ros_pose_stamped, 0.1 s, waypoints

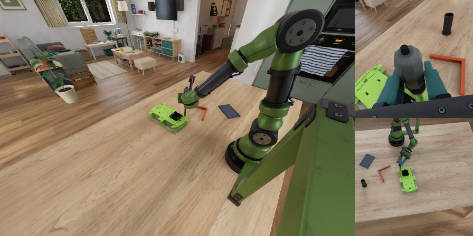R 392 -19 188, 59 -64 -50, -73 -68 0, 36. Camera 37 439 553, 50 -54 -67, -73 -68 0
pose: {position: {x: 0.3918, y: -0.0189, z: 0.1884}, orientation: {x: 0.792, y: -0.346, z: 0.460, w: 0.201}}
gripper: {position: 0.0359}

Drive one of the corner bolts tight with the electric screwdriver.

pose: {position: {x: 0.3936, y: -0.0227, z: 0.1978}, orientation: {x: 0.792, y: -0.346, z: 0.459, w: 0.204}}
gripper: {position: 0.0000}
